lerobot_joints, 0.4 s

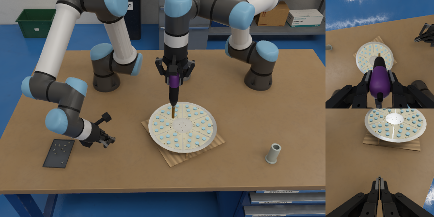R joints -16 20 100 89 69 31, 555 -335 119, -36 48 -80, 80 60 -1, 2. L joints 36 24 53 78 90 28, 513 -80 394, 0 0 -100, -14 -99 0, 35. Camera 1305 -138 1034, -71 2 -70, 2 100 0
{"right_j1.pos": -16.3, "right_j2.pos": 20.2, "right_j3.pos": 100.4, "right_j4.pos": 89.1, "right_j5.pos": 68.6, "right_j6.pos": 31.3, "right_grip.pos": 2, "left_j1.pos": 36.3, "left_j2.pos": 24.5, "left_j3.pos": 53.2, "left_j4.pos": 77.8, "left_j5.pos": 89.8, "left_j6.pos": 28.3, "left_grip.pos": 41}

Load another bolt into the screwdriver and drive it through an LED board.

{"right_j1.pos": -11.3, "right_j2.pos": 23.4, "right_j3.pos": 96.9, "right_j4.pos": 76.5, "right_j5.pos": 55.2, "right_j6.pos": 30.4, "right_grip.pos": 0, "left_j1.pos": 37.0, "left_j2.pos": 27.1, "left_j3.pos": 50.5, "left_j4.pos": 77.9, "left_j5.pos": 89.6, "left_j6.pos": 29.0, "left_grip.pos": 29}
